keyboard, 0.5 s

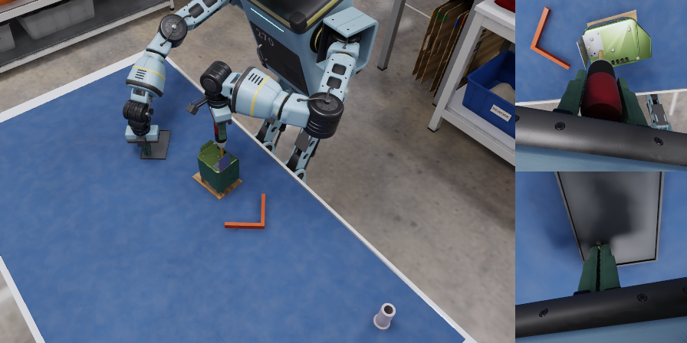R -403 1314 1144, 0 100 0, 100 0 3, 2. L -108 1043 996, 0 100 -1, -33 1 94, 37. Base. Camera 1329, 1 78 63, 100 -1 0

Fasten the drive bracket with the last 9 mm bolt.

R> x2 L> r2 x10
